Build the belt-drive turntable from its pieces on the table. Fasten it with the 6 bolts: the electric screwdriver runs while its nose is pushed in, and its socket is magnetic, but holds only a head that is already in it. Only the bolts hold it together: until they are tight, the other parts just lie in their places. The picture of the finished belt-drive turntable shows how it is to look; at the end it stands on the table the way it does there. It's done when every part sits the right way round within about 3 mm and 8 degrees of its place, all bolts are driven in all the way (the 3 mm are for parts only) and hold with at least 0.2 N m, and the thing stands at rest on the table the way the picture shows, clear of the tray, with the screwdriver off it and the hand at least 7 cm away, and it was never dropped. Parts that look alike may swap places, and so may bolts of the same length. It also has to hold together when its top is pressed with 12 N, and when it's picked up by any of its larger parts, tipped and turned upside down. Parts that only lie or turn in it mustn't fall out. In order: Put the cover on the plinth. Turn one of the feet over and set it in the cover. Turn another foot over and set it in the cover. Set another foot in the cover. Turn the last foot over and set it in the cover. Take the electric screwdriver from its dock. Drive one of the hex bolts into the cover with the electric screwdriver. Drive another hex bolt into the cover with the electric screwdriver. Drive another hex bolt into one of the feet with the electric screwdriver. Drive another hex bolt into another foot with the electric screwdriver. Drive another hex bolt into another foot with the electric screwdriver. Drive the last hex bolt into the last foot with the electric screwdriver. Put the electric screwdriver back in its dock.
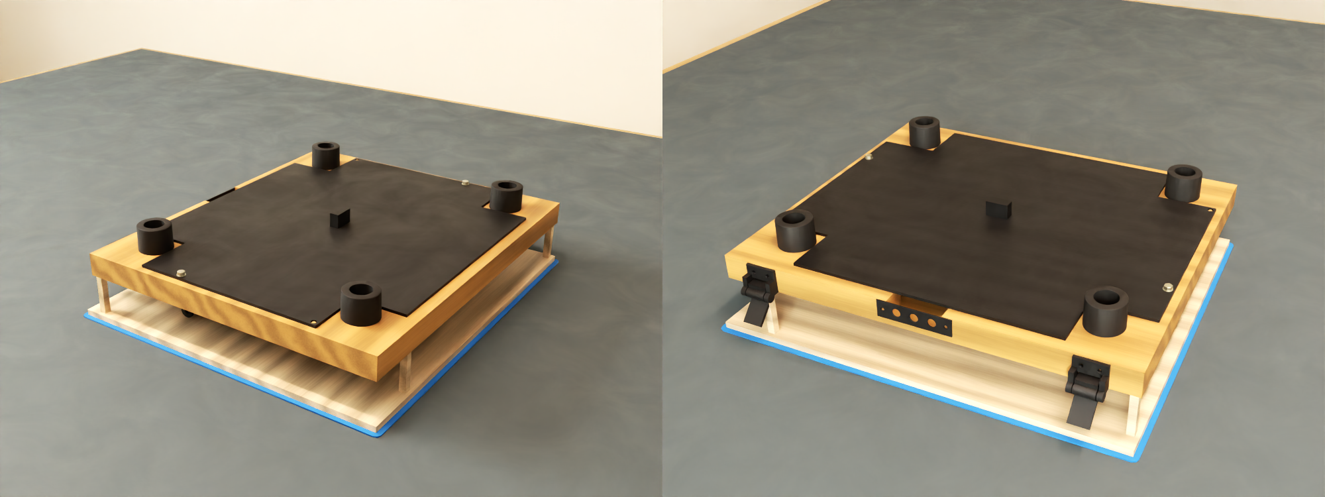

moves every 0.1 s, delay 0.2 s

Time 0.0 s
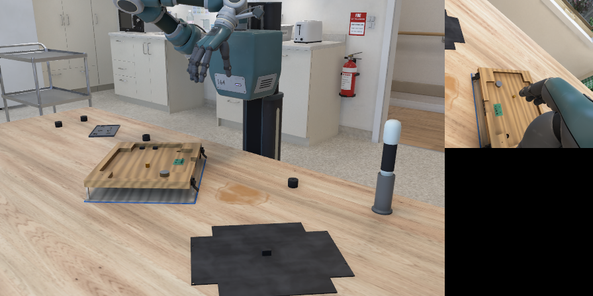C519 R497548548500600500430500428096t515488623i521606624m504606625r487607622l472604602e435492589

R501500500
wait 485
Ri499500500m500492500r500498500
Ri497500500m500470494r500475500l501490505
Ri495500500m501448474r501445484l504460505
Ri495500500m502450454r502442458l507438483
Rm502472458r502465448l506450456
Rm501492477r501489468l503478457
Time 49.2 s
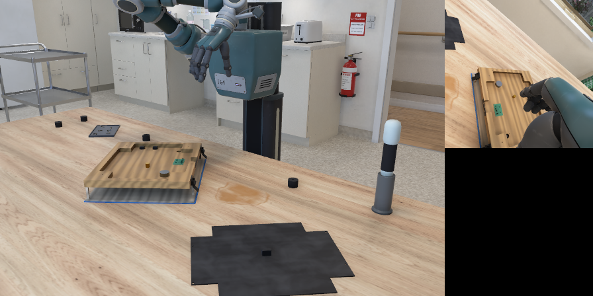C519 R497548548500600500430500428080t515488623i517605624m505560608r488562613l475574609e435492589

Rm500499493l500499478
Rm500500498r501500498l500501494
Rr501500498l501500498
Rr500500498l501500498
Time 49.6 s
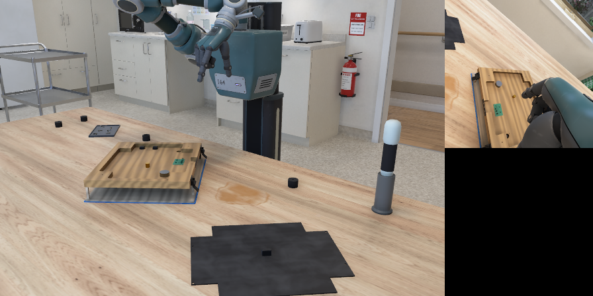C519 R497548548500600500430500428072t515488623i515605624m506544575r490540570l479539563e435492589

Rr500500498l500500498
Rr500500498
Rr500500498l500500499
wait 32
B500502500
B500508500
R502500500 B499516500
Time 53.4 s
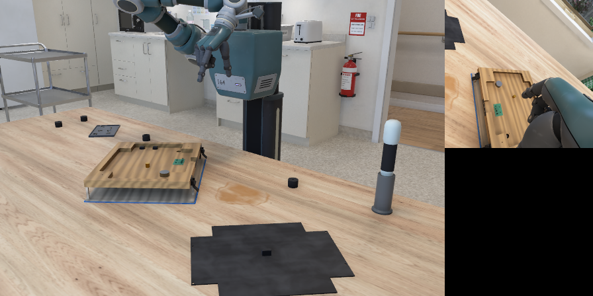C519 R497548548500600500430500428072t515488623i515605624m506544574r490540567l479539560e435492588

B498525499
B498533499
B498541499
B497548499
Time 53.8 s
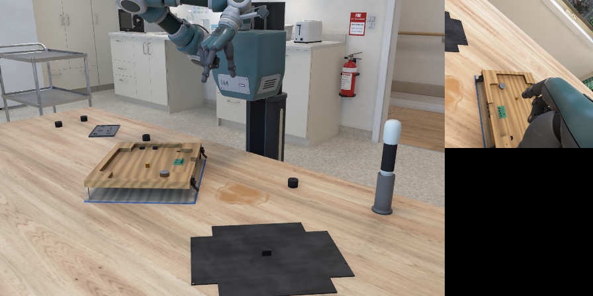C519 R504548542500600500430500428072t515488623i515605624m506544574r490540567l479539560e443492582

B496553499
B496558499
B497562499
B497565498
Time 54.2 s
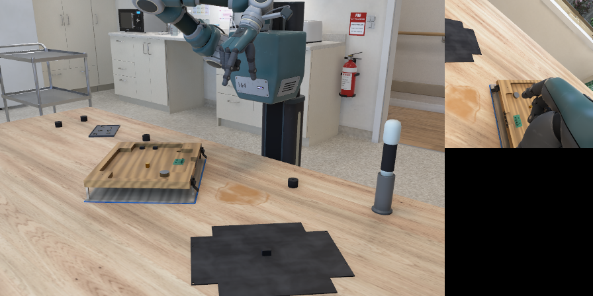C519 R518548530500600500430500429072t515488623i515605624m506544574r490540567l479539560e459492568

B496566498
B496567498
B496567499
B496565499
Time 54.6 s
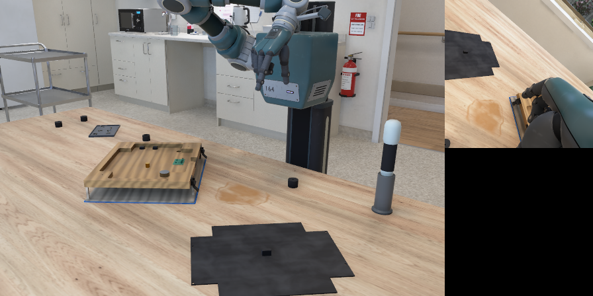C519 R539548511500600500430500429072t515488623i515605624m506544574r490540567l479539560e480492550

B496562499
B497558498
B497553499
B497547499
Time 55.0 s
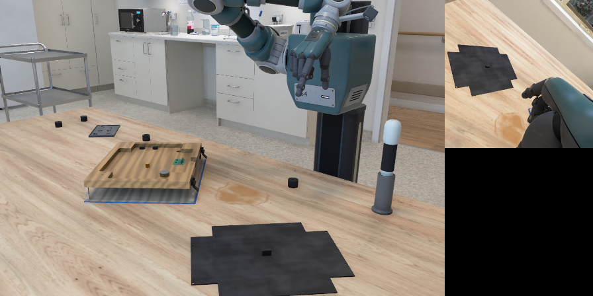C519 R562548491500600500429500429072t515488623i515605624m506544574r490540567l479539560e500492532

B497541499
B498534499
B499526499
B499517500
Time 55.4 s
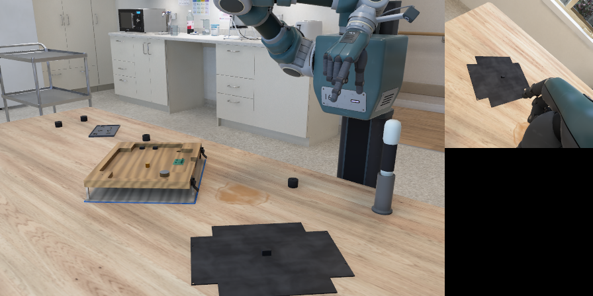C519 R574548480500600500429500429072t515488623i515605624m506544574r490540567l479539560e514492521

B499509500
hold
hold
hold
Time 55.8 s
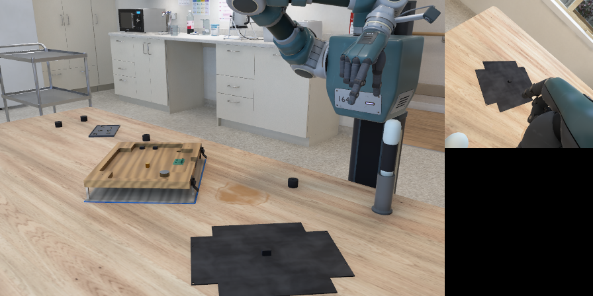C519 R579548476500600500429500429072t515488623i515605624m506544574r490540567l479539560e518492517

hold
hold
hold
hold
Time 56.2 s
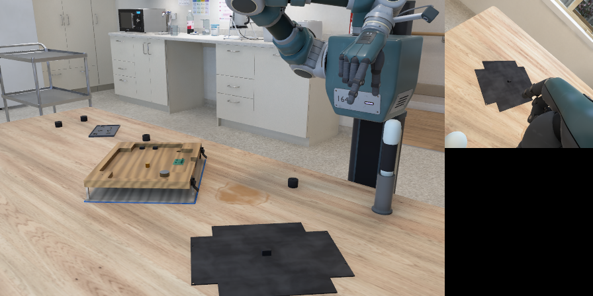C519 R578548476500600500429500429072t515488623i515605624m506544574r490540567l479539560e518492518

hold
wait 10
R500501498500501500500t500504501i500491502
R495505490500504498500t500509502i500485502e497498505
R488511480501507496500t500511501i500484497e495498506
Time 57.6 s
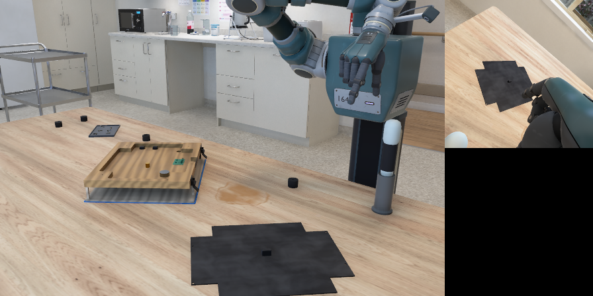C519 R578548476500600500429500430072t515488623i515605624m506544574r490540567l479539560e518492517

R482517473501510494500t500512500i500489492
R478523469500513493500t500510495i501490484
R475528468500514494500t500510490i501490486
R473530468500513496500t500511483i501490491
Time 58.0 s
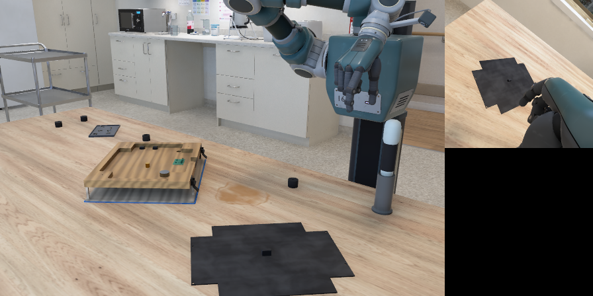C519 R571555465509600500420507441044t515504624i515582616m506544574r490540567l479539560e514495518

R472531469500512497500t501510486i501495497
R470531470500512498500t501511492i501496500e494520494
R469532472500512500500t499502500i500497499r500500499l500500499e494523493
R469533474500512501500t500509498i501488496m500500497r500500497l500500498
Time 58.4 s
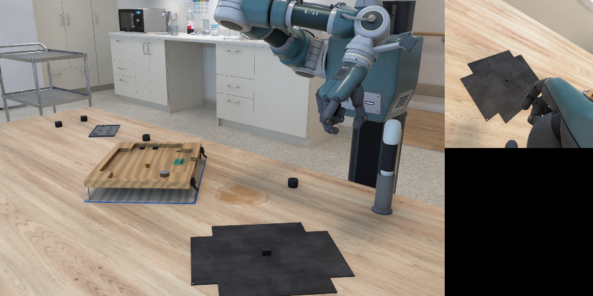C519 R560567454514599500412512455027t516516607i517574607m506544574r490540567l479539560e510505515

R468535475500512501500t501516495i503482492r500500497l501500497
R469537477501511502500t502521492i503481492m500500497r500500497
R470537480501510503500t500495501i498509504m500499500r500500499l501500499
R471537482500510504500t500489504i497515507m500500502r500500502l500500502
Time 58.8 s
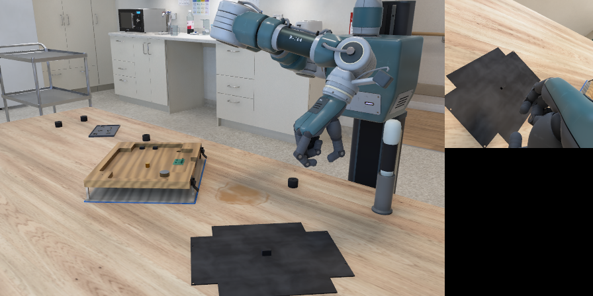C519 R544584442513599499404512473000t517534603i520555600m506544571r490540564l479539557e509516511

R469537483500510505500l500500502
R469536484501509506500m500500502
R472533487501508506500m500500502r500501501
R477528490501506505500l500500501e508517490
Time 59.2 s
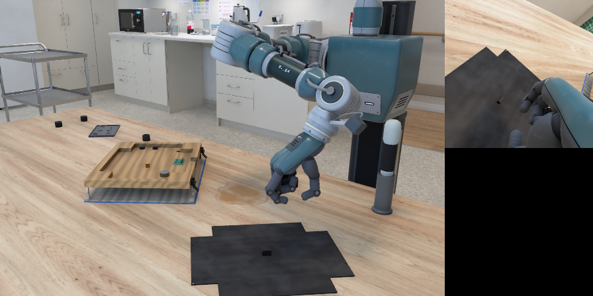C519 R531598435507600499401507486018t517524606i517570607m506544573r490540565l479539559e510526506

R482521493500505504500
R488513495500503503500
R494506498
hold
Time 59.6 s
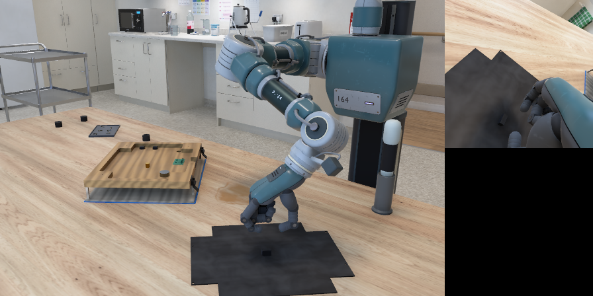C519 R521609431501600500400501495018t517523607i517570607m506544574r490540566l479539560e512532503

hold
hold
hold
hold
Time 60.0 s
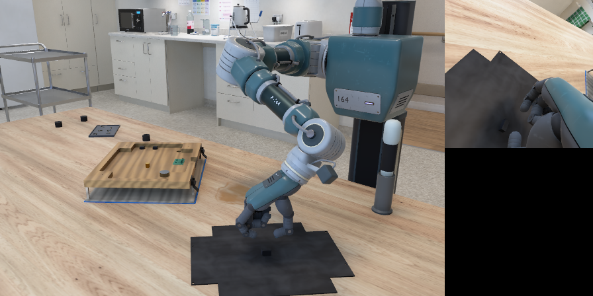C519 R520610431500600500400500495018t517523607i517570607m506544574r490540566l479539560e512533503

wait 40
R501501500
R502507498500500501500e502511498
R503514497e502521497
R503515497
R501512498e502517499
R501509498
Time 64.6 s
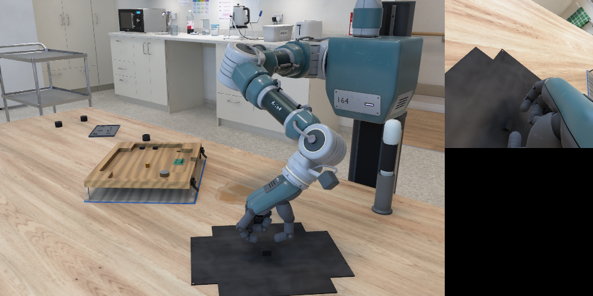C519 R521614430500600500400500495018t517523607i517570607m506544574r490540566l479539560e513538502

R500508499e500514500
R502508500
R501505500e499513501
R501501500
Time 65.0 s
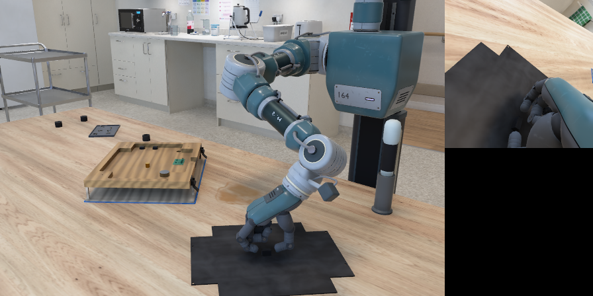C519 R521619429500600501400500495018t517523607i517570607m506544574r490540566l479539560e513544503

hold
hold
hold
hold
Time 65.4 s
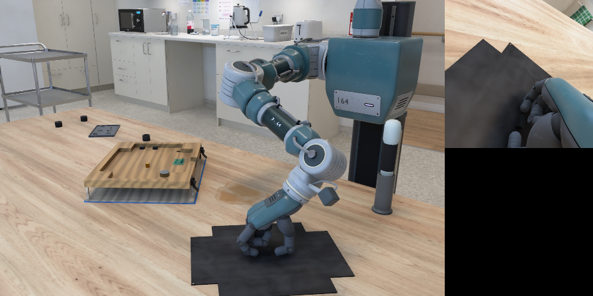C519 R521619429500600500400500495019t517523607i517570608m506544574r490540566l479539560e513546503

hold
hold
hold
hold
Ri500501501
hold
hold
hold
hold
hold
hold
hold
hold
hold
hold
Ri499501500
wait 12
R500501500
R500503501t500504499i500497499m500500499r500500499l500501499
R501504501t500506498i501495498m500500497r500500497l500500497
R501504501t500508498i501493498l501500497
Rm500500497r500500497l501500497
Rt501504500m500500497r500500497l501501497
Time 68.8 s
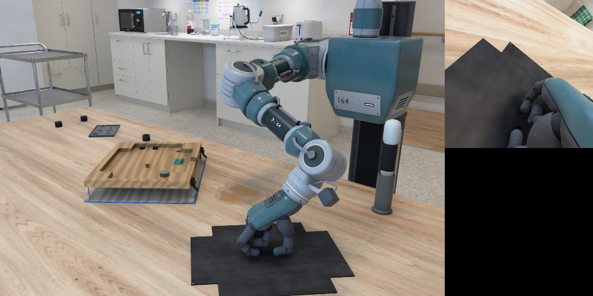C519 R521620429500600500400500495010t517529604i518565605m506544572r490540563l479539557e513546503

Rt501503500i500497500m500500497
Rt501503500i500497500m500500497r500500497l500500498
Rt501504500i500497500m500500497l500500498
Rt501505499i500496500m500500497r499500497l500500498
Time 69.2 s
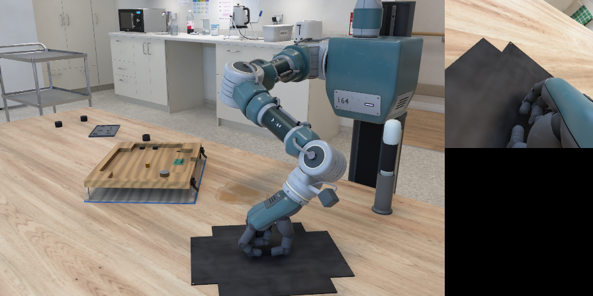C519 R521620429500600500400500495006t517532604i518562605m506544568r491540560l479540554e513546503

Rm500500497l500501498
Rt501506499i501495500m500500497r500501498
Ri501495499m500501498l500501499
Rr500501499l500501499
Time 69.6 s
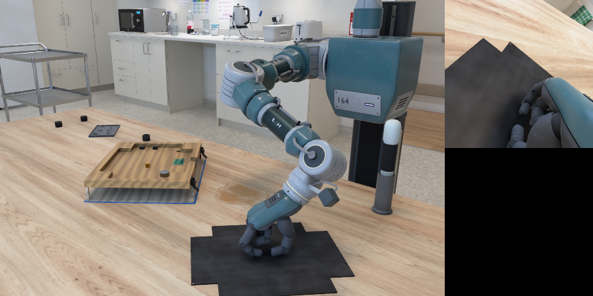C519 R521619429499600500400499495005t517532605i518562606m506544564r490541557l479541552e513546503

Rm500501499r499501499
Rr499501499
Rr500502499
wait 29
R500500500t500505499
R500497500i500496499
R500491501
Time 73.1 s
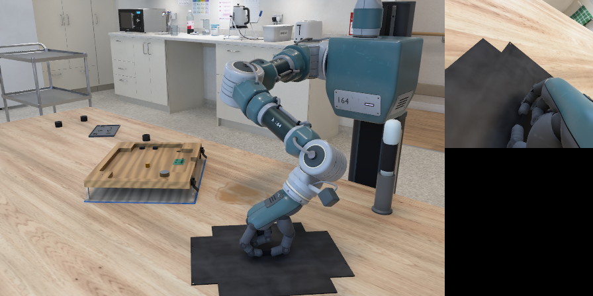C519 R521619429500600500400500495006t517533606i518562606m506545563r490543556l478541551e513546503

R501486501t501506498i501495498
R500483503t501505498
R498484505500498500500
R491486512500495500500
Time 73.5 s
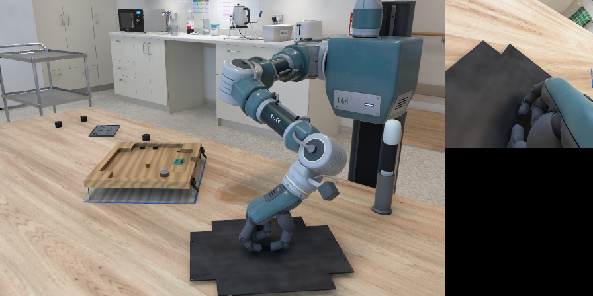C519 R520614430500600500400500494005t517533606i518562607m506545563r490543556l478541551e512544504

R485486519500492500500
R480485526500489500500e471483530
R479484530500487500500
R478484531500487500500
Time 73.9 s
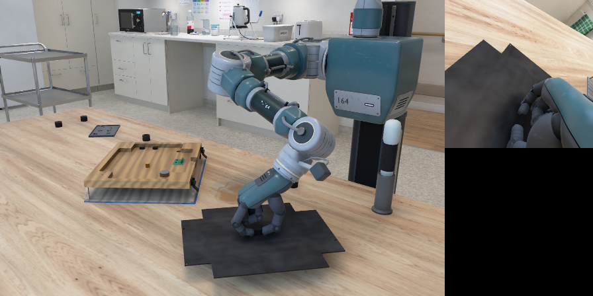C519 R515609437500600500401500483005t517533606i518562607m506545563r490543556l478541551e503538513

R479486532500487500500
R479484532500487500500e476485544
R479481532500487500500
R478481531500487500500
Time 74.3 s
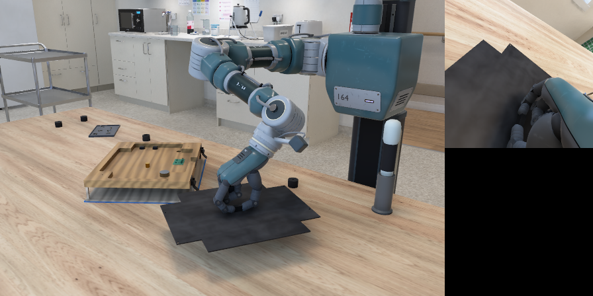C519 R505602451499600500407499465005t517533606i518562607m506545563r490543556l478541551e491532531

R477484530500487500500
R476490531501487500500e488494550
R474495531501487500500
R475498531500487500500
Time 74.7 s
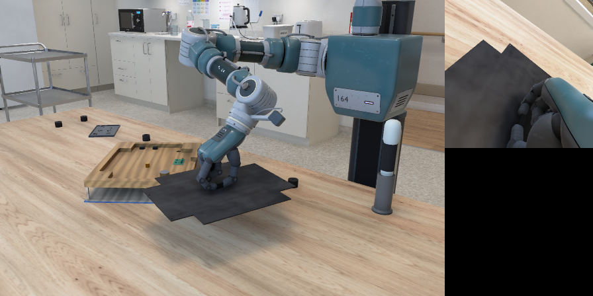C519 R495596465499600500415499447005t517533606i518562607m506545563r490543556l478541551e485527553

R477499530500486500500e497502551
R479499531500486500500
R478500533500486500500
R477501534500487500500
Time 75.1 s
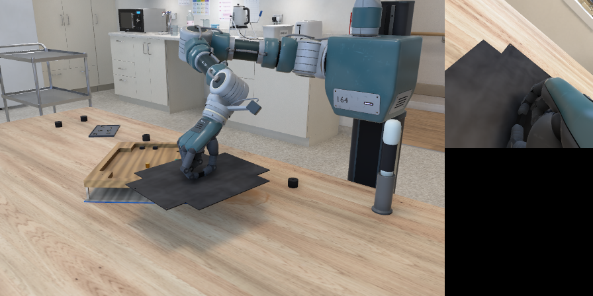C519 R484595480500600500430500429005t517533606i518562607m506545563r490543556l478541551e484528575

R477501534500487500500e509504547
R477500532500486500500
R476501532500486500500
R476501533500486500500
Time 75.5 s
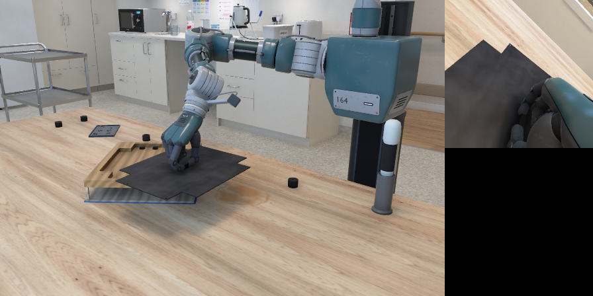C519 R475596493500600500443500418005t517533606i518562607m506545563r490543556l478541551e488531595

R476499534500486500500
R476497533500486500500
R476497532500486500500
R476499531500486500500e510503517
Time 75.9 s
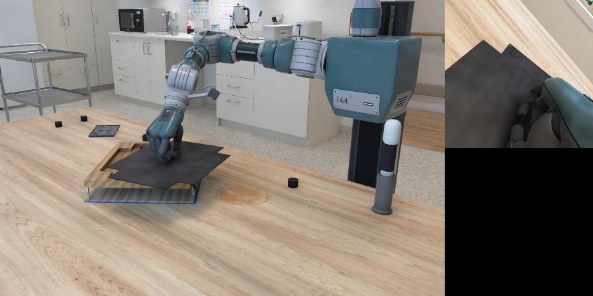C519 R465596507500600500461500408005t517533606i518562607m506545563r490543556l478541551e494534609

R477501531500486501500
R478504530500486501500
R480509530501487500500i501494497
R483510524500489500500
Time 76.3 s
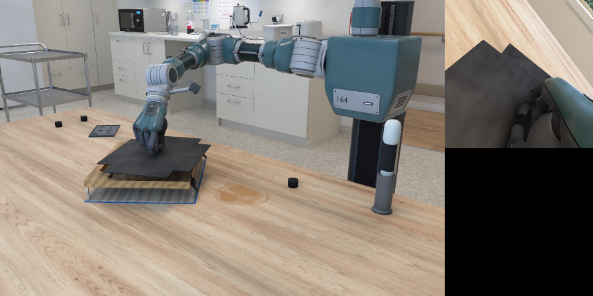C519 R455597521500600499481499402005t517533606i518562607m506545563r490543556l478541551e498536615

R487509517500492501500
R493505510
R499501504501498500500
hold
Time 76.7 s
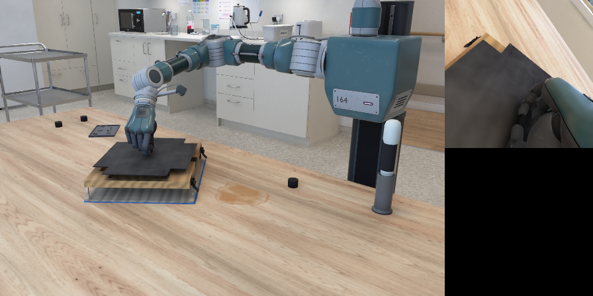C519 R449601529500600499492500400005t518533606i518562607m506545563r490543556l478541551e498537616

hold
hold
hold
hold
hold
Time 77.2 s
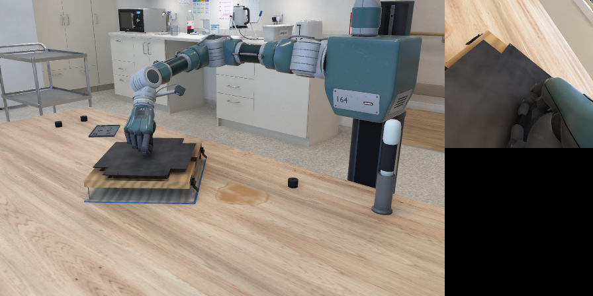C519 R449601529501600500493500400005t518533606i518562607m506545563r490543556l478541551e498537616

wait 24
Rt500504498
hold
hold
Rt500505498
hold
hold
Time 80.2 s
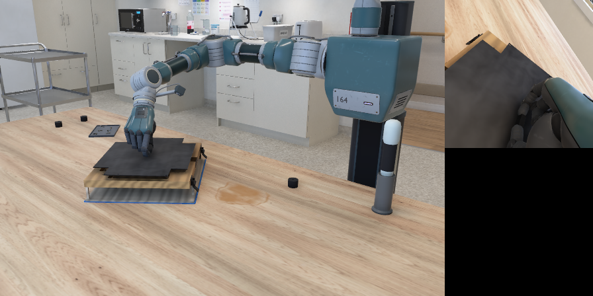C519 R449601529501600500493500400006t517533606i518561607m506545563r490543556l478541551e498537616

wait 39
Rt501505499
hold
hold
Rt500505498
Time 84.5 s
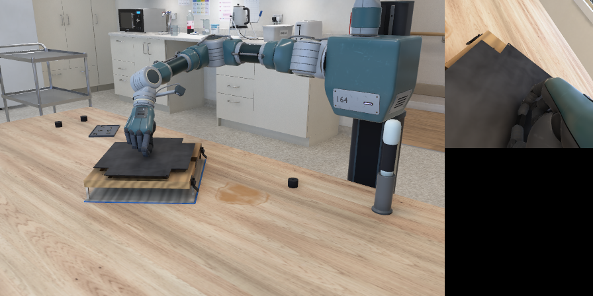C519 R449601529501600500493500400005t517533606i518561607m506545563r490543556l478541551e498537616

hold
hold
hold
hold
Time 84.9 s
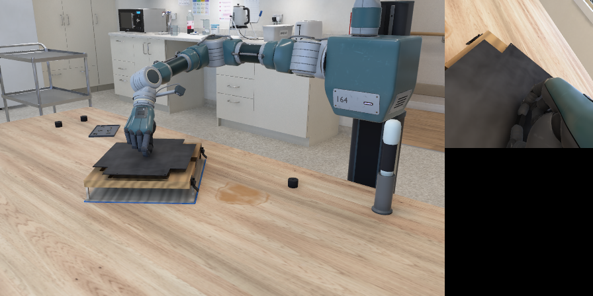C519 R449601529501600500493500400005t517533607i518561607m506545563r490543556l478541551e498537616

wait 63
Rt500505497
hold
hold
hold
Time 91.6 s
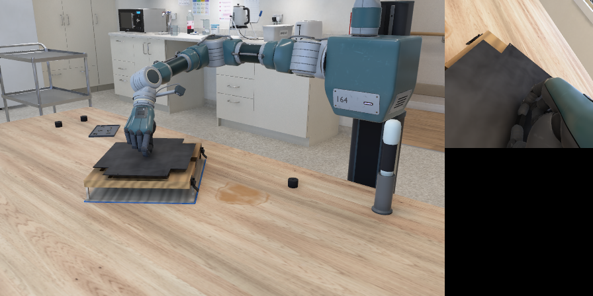C519 R449601529501600500493500400005t517533606i518561607m506545563r490543556l478541551e498537616

hold
hold
hold
Rt501505498
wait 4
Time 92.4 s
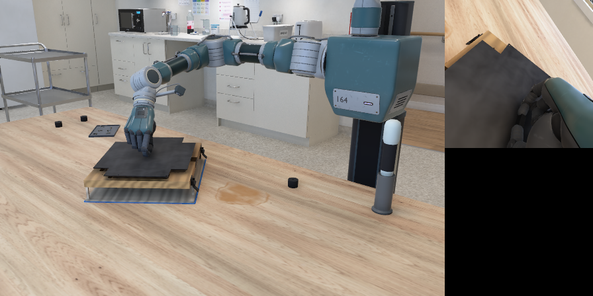C519 R449601529501600500493500400006t518533606i518561607m506545563r490543556l478541551e498537616

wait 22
Rt500505498
hold
hold
hold
hold
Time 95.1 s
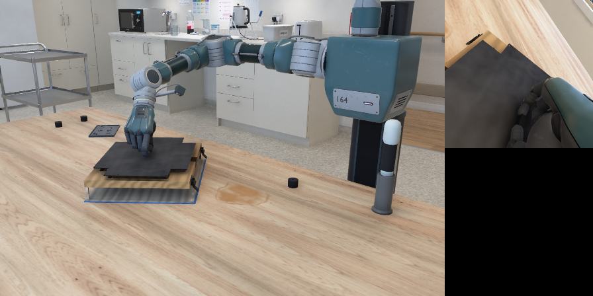C519 R449601529501600500493500400006t517533606i518561607m506545563r490543556l478541551e498537616

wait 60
Rt501505498
hold
hold
hold
hold
hold
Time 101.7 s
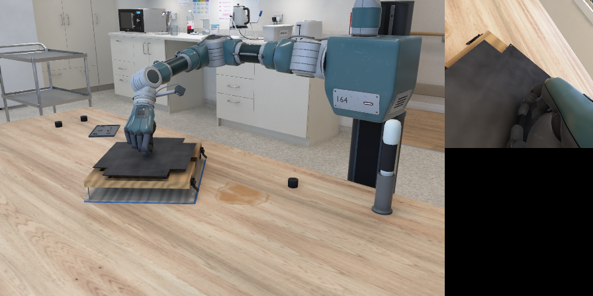C519 R449601529501600500493500400006t518533606i518561607m506545563r490543556l478541551e498537616

hold
hold
hold
Rt500505498
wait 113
R501500500499500501500
R502502501
